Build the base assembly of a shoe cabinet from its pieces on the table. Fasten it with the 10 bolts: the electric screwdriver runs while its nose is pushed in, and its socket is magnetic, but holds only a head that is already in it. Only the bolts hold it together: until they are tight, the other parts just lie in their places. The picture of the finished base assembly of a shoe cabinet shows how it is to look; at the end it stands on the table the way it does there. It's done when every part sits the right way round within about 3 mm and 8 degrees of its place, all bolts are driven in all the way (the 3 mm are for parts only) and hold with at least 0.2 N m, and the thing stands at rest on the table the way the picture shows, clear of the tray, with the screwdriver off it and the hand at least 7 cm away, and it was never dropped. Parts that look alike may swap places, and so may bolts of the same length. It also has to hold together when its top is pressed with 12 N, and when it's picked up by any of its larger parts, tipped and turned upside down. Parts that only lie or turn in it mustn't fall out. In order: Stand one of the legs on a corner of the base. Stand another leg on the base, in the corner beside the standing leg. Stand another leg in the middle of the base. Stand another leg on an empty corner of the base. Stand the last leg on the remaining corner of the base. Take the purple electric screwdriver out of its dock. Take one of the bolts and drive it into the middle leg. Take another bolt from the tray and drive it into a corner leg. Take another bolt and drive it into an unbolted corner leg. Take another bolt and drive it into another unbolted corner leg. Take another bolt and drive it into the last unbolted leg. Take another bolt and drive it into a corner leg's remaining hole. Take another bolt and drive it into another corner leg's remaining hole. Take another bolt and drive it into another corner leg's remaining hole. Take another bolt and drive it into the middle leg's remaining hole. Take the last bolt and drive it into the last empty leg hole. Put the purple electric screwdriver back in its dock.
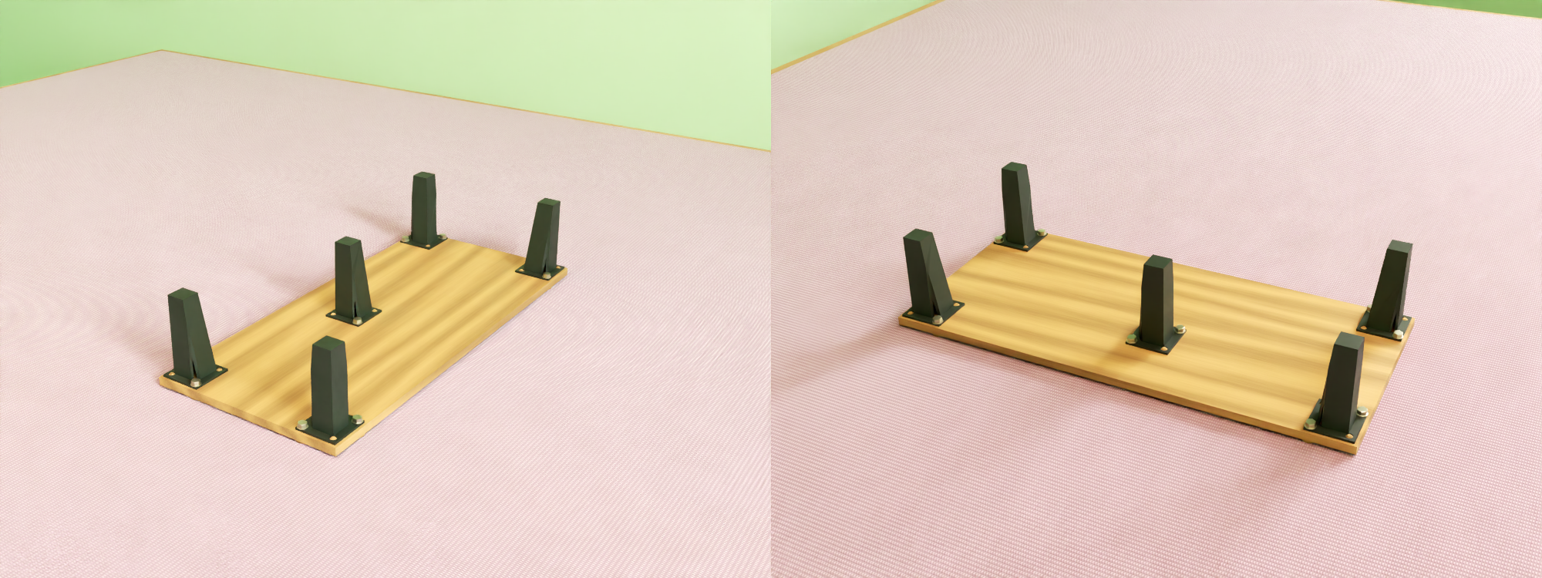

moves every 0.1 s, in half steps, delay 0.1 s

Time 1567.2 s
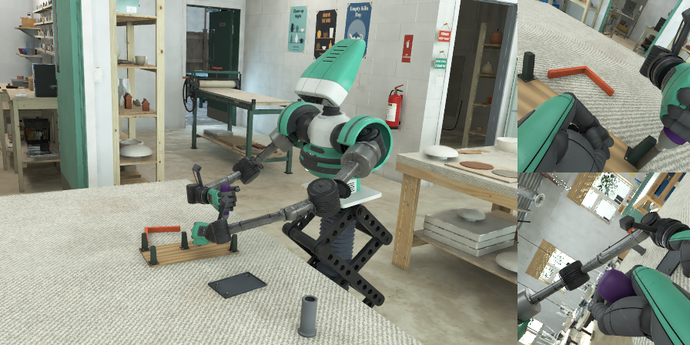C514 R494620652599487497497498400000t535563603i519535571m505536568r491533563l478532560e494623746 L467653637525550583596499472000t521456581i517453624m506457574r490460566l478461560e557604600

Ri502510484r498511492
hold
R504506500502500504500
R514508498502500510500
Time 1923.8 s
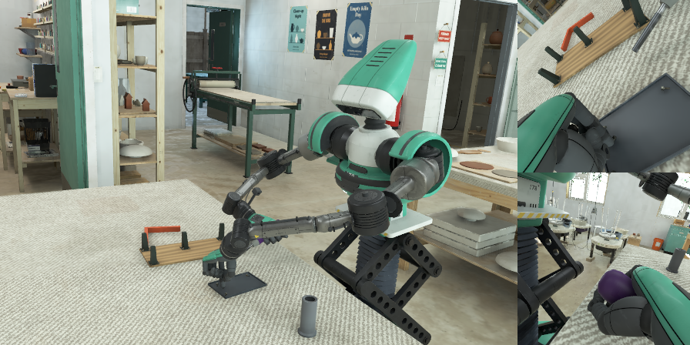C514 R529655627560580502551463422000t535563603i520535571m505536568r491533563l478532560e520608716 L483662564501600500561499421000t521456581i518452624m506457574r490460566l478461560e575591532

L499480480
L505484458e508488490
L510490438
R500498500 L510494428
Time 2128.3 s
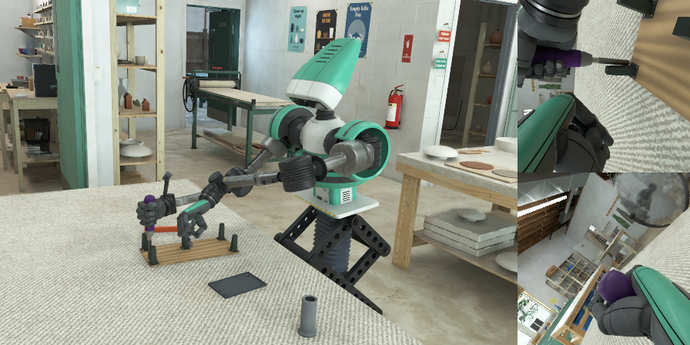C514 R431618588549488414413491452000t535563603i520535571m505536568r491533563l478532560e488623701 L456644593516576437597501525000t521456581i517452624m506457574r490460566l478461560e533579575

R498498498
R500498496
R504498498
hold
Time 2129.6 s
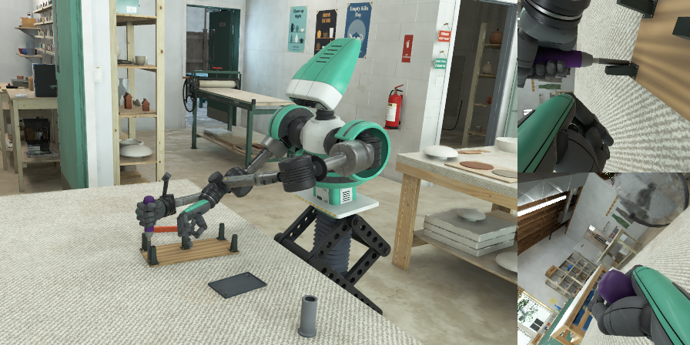C514 R431619587549488414413492452000t535563603i520535571m505536568r491533563l478532560e488623700 L456644593516576437597500525000t521456581i517452624m506457574r490460566l478461560e533579575

R502498502l499510489
R500498502
R498498500
R498498498
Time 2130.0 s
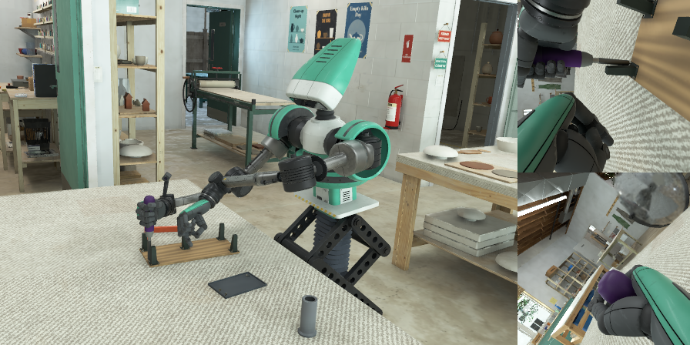C514 R431618588549488414413492452000t535563603i520535571m505536568r491533563l478532560e488623700 L456644593516576437597501525000t521456581i517452624m506456574r490460566l478461560e533579575

R500500498
hold
R504498500
R504498502e496500508
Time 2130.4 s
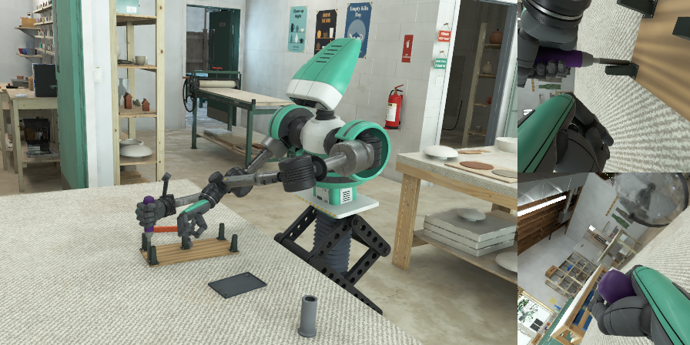C514 R431619587549488414413492452000t535563603i520535571m505536568r491533563l478532559e488623700 L456644593516576437597501525000t521456581i517452624m506457574r490460566l478461560e533579575

Rl500511489
R502500502
hold
Rr498511492
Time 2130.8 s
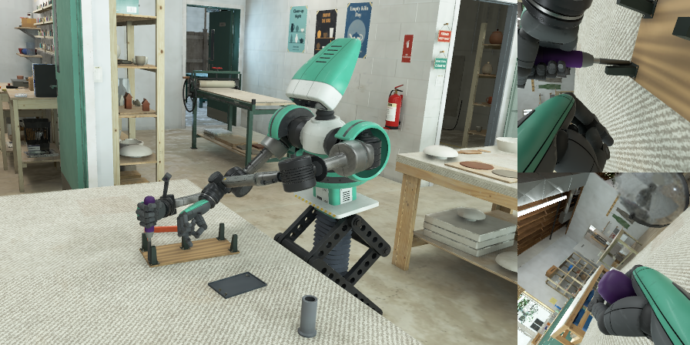C514 R431619588549488414413491452000t535563603i520535571m505536568r491533563l478532560e487623701 L456644593516576437597500525000t521456581i517452624m506457574r490460566l478461560e533579575

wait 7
Rr499512492
hold
hold
hold
hold
hold
hold
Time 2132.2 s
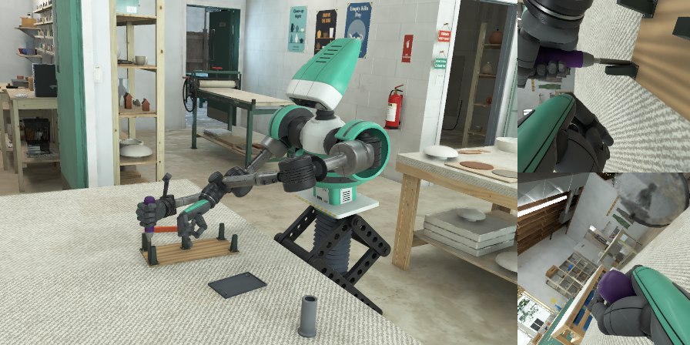C514 R431619588549488414413491452000t535563603i520535571m505536568r491533563l478532560e487623700 L456644593516576437597501525000t521456581i517452624m506456574r490460566l478461560e533579575

hold
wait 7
Rr499512492
hold
hold
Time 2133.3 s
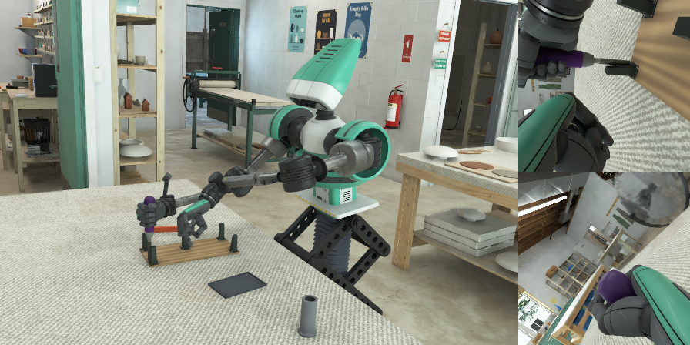C514 R431619588549488414413491452000t535563603i520535571m505536568r491533563l478532560e487623701 L456644593516576437597501525000t521456581i517452624m506457574r490460566l478461560e533579575

hold
hold
hold
hold
hold
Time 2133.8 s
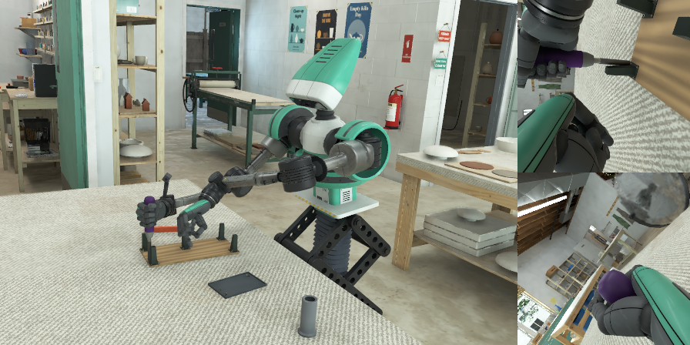C514 R431619588549488414413491452000t535563603i520535571m505536568r491533563l478532560e487623701 L456644593516576437597501525000t521456581i517452624m506457574r490460566l478461560e533579575

hold
hold
hold
hold
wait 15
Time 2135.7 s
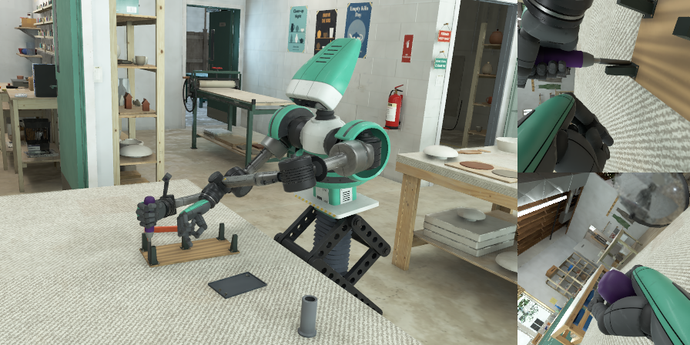C514 R431619588549488414413491452000t535563603i520535571m505536568r491533563l478532560e487623701 L456644593516576437597501525000t521456581i517452624m506457574r490460566l478461560e533579575

Rl500511490
hold
hold
Ri501510483
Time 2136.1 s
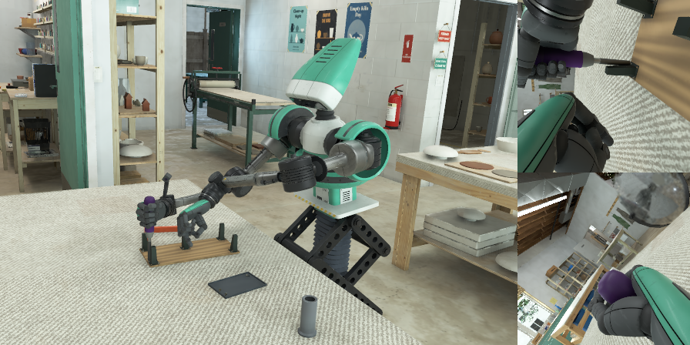C514 R431619588549488414413491452000t535563603i520535571m505536568r491533563l478532560e487623701 L456644593516576437597501525000t521456581i517452624m506457574r490460566l478461560e533579575

hold
Rr499511492l499510489
R500500502
R500502506498502500500
R502504508496502500500
R502504510494500502500
R502508510494500502500
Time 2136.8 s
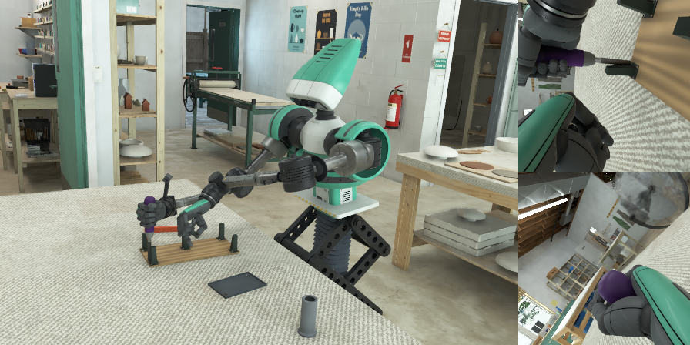C514 R431619589549486414413490452000t535563603i519535571m505536568r491533563l478532560e488624701 L456644593516576437597501525000t521456581i517452624m506457574r490460566l478461560e533579575

R502510510494500500500
R502512508496500500500
R502512506i502510484
Rl500510489
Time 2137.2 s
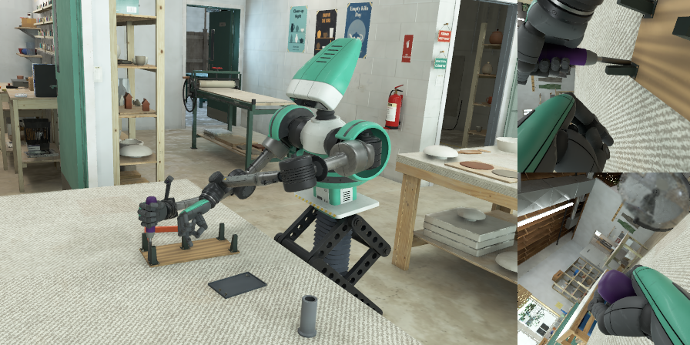C514 R432619590549484414413487453000t535563603i519535571m505536568r491533563l478532560e490625700 L457644593516576437597501525000t521456581i517452624m506456574r490460566l478461560e533579575

R500510502500500498500
R500512502
R500512504
R500514504
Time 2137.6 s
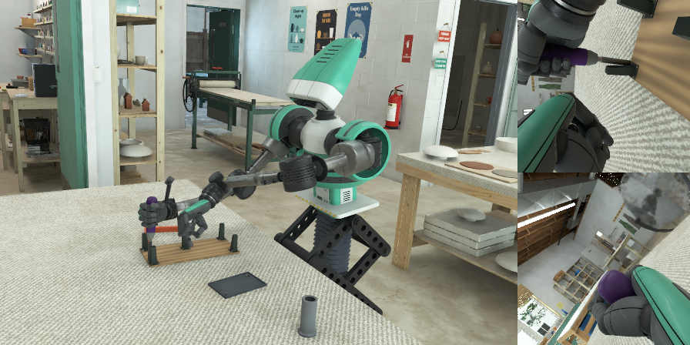C514 R432620591549484415413486452000t535563603i520535571m505536568r491533563l478532560e490626700 L457644593516576437597501525000t521456581i517452624m506457574r490460566l478461560e533579575

hold
R500514502
R498514502
R498514502
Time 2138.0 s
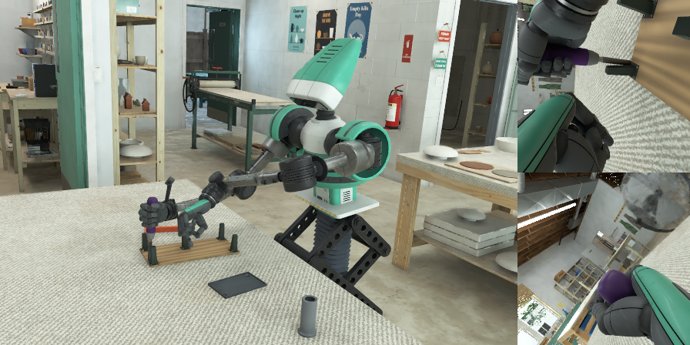C514 R432620591550484415413485452000t535563603i520535571m505536568r491533563l478532560e490626700 L457644593516576437597501525000t521456581i517452624m506456574r490460566l478461560e533579575

R498516502
hold
R498516502
R498518502
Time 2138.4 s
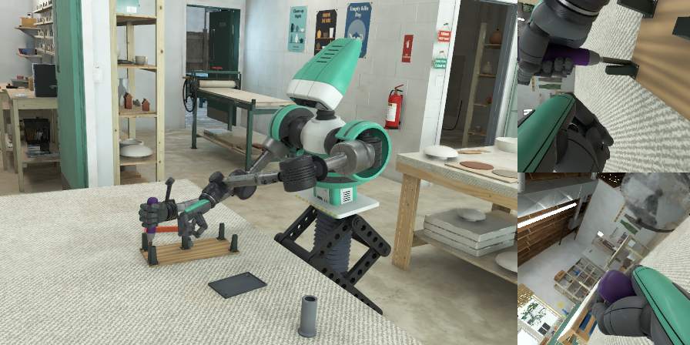C514 R432620591550484415413485452000t535563603i520535571m505536568r491533563l478532560e490626700 L457644593516576437597501525000t521456581i517452624m506457574r490460566l478461560e533579575

hold
Rr498511492
hold
Rl500510488
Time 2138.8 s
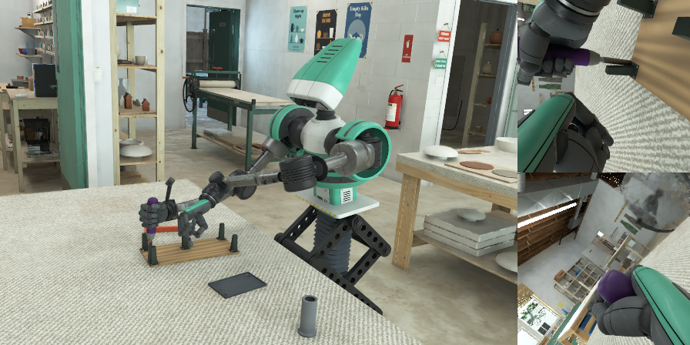C514 R433620591550484415413485452000t535563603i520535571m505536568r491533563l478532560e490626700 L457644593516576437597501525000t521456581i517452624m506457574r490460566l478461560e533579575

hold
hold
hold
hold
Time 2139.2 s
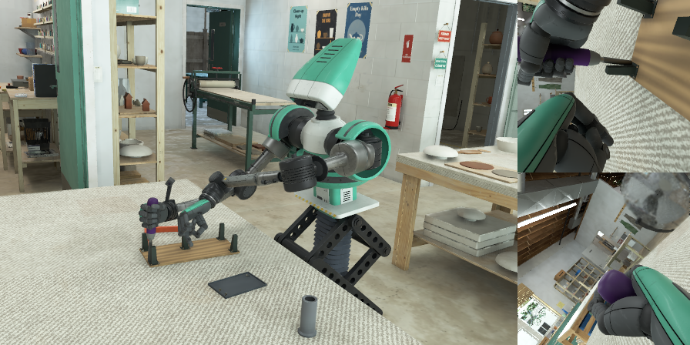C514 R433621591550484415413485452000t535563603i520535571m505536568r490533563l478532560e490626700 L457644593516576437597501525000t521456581i517452624m506457574r490460566l478461560e533579575

hold
hold
R498516502
Rr499512492
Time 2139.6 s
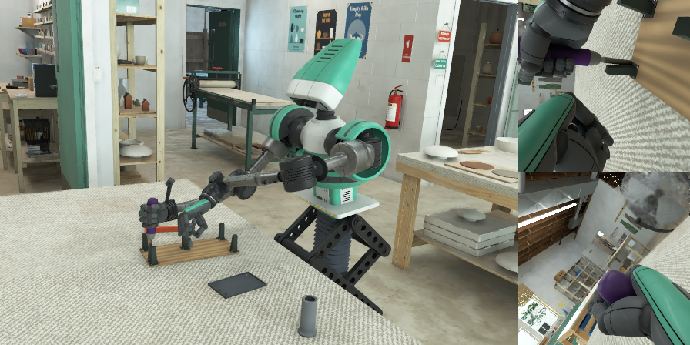C514 R433621591550484415414485452000t535563603i520535571m505536568r490532562l478532559e490626700 L457644593516576437597501525000t521456581i517452624m506457574r490460566l478461560e533579575

hold
R496514502
R494510502
R494504500
